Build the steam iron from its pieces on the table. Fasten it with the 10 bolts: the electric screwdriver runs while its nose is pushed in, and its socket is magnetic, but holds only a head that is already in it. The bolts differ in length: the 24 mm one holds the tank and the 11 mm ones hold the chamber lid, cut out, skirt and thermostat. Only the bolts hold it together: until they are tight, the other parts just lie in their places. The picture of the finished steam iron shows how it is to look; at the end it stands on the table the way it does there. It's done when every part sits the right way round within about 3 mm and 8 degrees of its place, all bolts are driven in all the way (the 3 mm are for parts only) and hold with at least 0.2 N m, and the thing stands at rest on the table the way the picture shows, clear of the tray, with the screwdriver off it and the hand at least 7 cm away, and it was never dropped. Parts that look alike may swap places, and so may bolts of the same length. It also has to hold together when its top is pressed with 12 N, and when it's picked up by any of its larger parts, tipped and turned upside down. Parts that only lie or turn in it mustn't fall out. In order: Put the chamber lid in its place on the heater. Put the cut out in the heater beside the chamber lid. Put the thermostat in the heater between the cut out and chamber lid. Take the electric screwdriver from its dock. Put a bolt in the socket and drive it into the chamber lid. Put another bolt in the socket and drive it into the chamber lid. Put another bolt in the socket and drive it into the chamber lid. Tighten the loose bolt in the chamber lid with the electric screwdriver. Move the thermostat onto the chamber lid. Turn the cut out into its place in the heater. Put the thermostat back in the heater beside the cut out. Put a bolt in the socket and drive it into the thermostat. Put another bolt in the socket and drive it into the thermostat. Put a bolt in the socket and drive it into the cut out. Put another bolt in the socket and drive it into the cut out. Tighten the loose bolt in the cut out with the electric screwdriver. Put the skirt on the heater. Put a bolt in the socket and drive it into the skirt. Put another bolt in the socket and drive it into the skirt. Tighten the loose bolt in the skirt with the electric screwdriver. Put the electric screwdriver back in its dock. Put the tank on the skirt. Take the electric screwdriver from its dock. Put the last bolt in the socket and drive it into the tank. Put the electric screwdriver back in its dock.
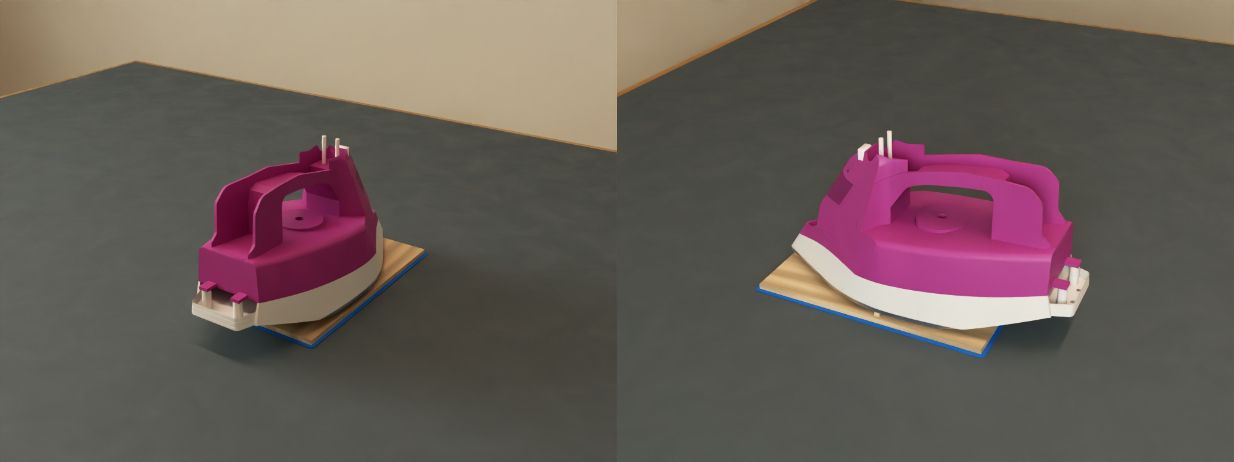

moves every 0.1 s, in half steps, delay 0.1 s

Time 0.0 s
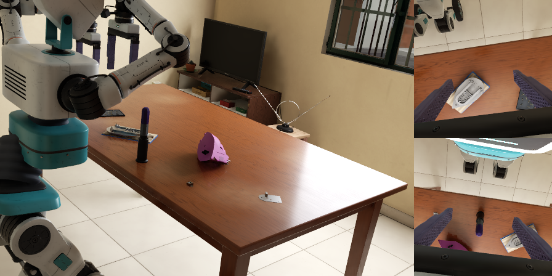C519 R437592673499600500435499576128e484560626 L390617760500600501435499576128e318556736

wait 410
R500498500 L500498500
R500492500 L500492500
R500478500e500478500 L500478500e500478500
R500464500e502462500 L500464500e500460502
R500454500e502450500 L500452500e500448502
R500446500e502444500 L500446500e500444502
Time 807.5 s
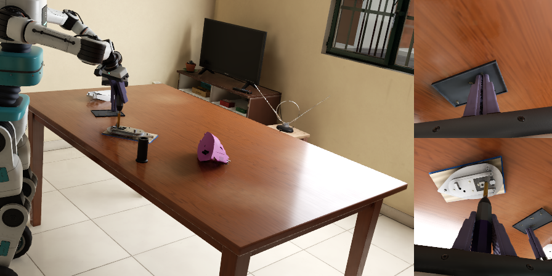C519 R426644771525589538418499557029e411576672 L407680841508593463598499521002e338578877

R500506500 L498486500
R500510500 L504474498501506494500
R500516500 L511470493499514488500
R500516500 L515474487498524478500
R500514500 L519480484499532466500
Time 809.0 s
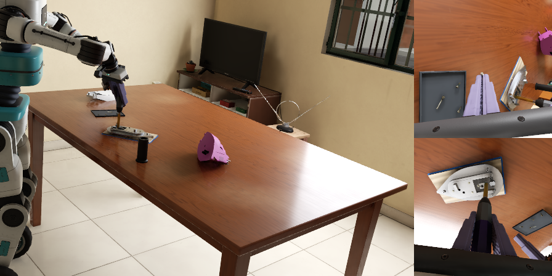C519 R426646772525589537418499557029e411577672 L420668827552567447541426446002e323583879

L516482477514524455500
R502512500 L514480475514522455500
L514478475516520455500
R500510500502500498500 L512476477518518455500
L512474477518516453500
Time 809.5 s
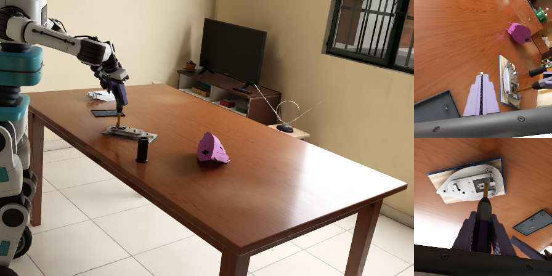C519 R426646772524590537418499557029e411577672 L424663821565550443496427431002e317591878

L512470475520514450500
L513464471523512444500
R502512500 L513460469527510440500
L511458471531504438500
L509458471531498438500
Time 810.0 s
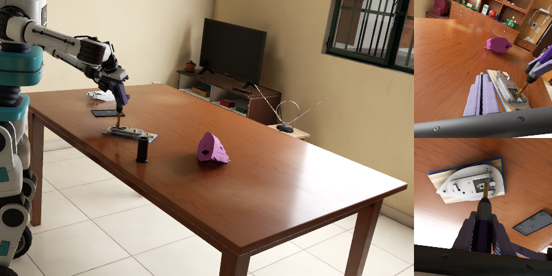C519 R426647771525589538417499556029e411578672 L427653814578526443457457421002e306607870

L506460474529496444500
L506464478526494452500
L505474484521494466500
L503484490514494477500
R500510500 L501492494
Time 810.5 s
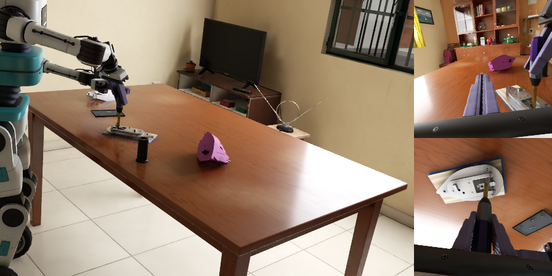C519 R426647771525589538417499556029e411578672 L429644808587502450450498413002e296626849

L500498498
hold
R500512500
hold
hold
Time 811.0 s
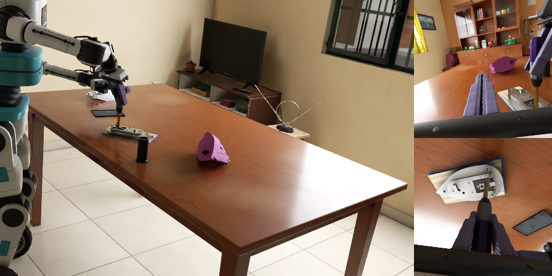C519 R426647771525589538417499556029e411578672 L428643808587501451451500413002e295628847

hold
hold
hold
hold
hold
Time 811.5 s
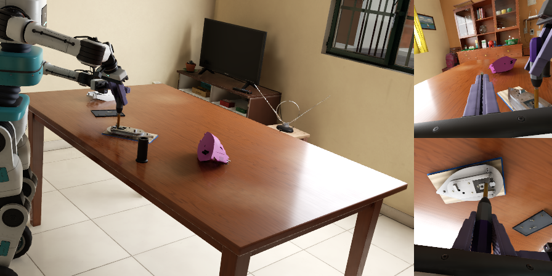C519 R426647771525589538417499556029e411578672 L428643808587501451451500413002e295628847

hold
hold
hold
R502510500
hold
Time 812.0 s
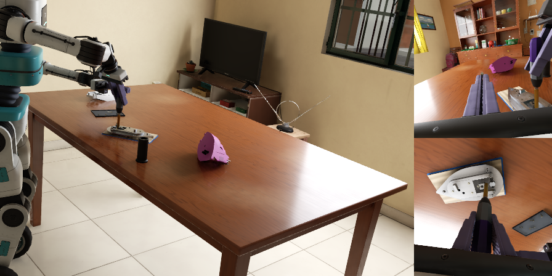C519 R426647771525589538417499556029e411578672 L428643808587501451451500413002e295628847

hold
hold
hold
hold
hold
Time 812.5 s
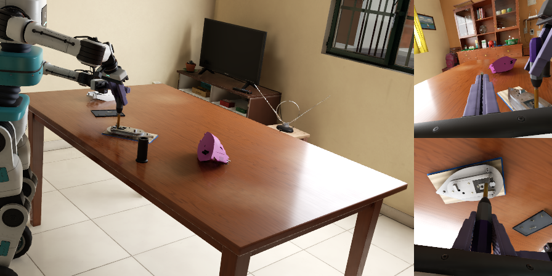C519 R426647771525589538417499556029e411578672 L428643808587501451451500413002e295628847

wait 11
R500502502
R502490502
R504470504502498500500
R505448508504494500500
R509428517504488498500
R508428525504484498500
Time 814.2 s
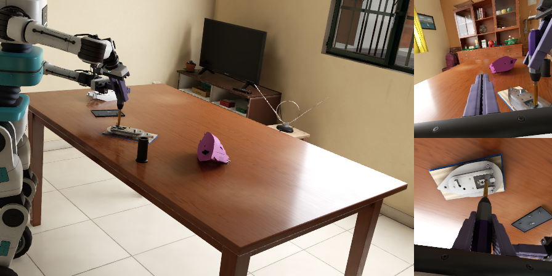C519 R427641772524589539416498555029e411575672 L429643808587501451451500413002e295628847

R511428537506482501500
R510432545506482501500
R505434553504484498500
R503438558502490498500
R502442564500494498500
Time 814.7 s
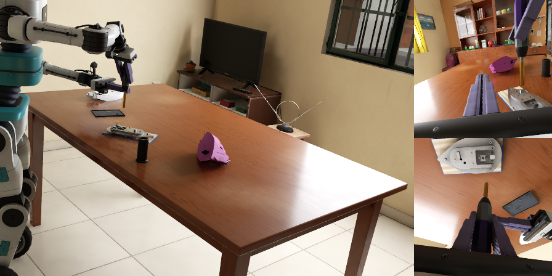C519 R429622783517587546409496541029e413567677 L429643808587501451451500413002e295628847

R502446568
R498448570498502500500
R496448570496504500500
R496454566496504498500
R495462558496504498500
